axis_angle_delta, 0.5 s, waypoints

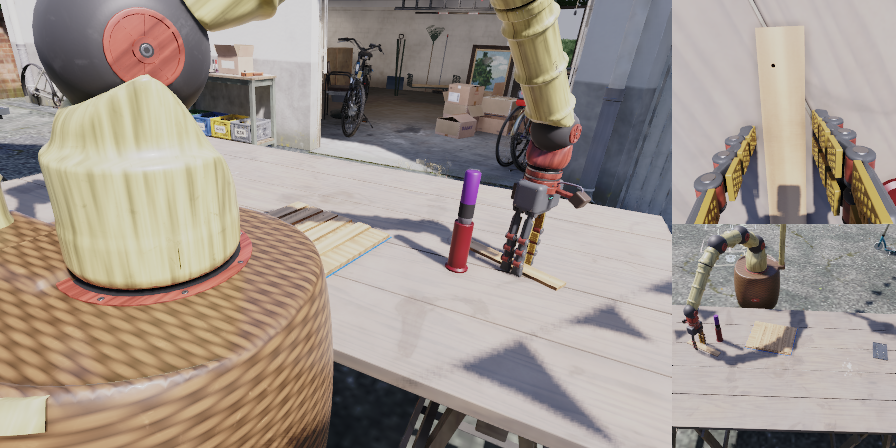R 663 -331 21, 0 0 -100, -90 44 0, 52. Base. Camera -210 -321 437, 82 41 -41, 46 -89 4

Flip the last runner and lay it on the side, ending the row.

position: 0.0 -0.1 0.4
base: 0.0 0.0 0.0
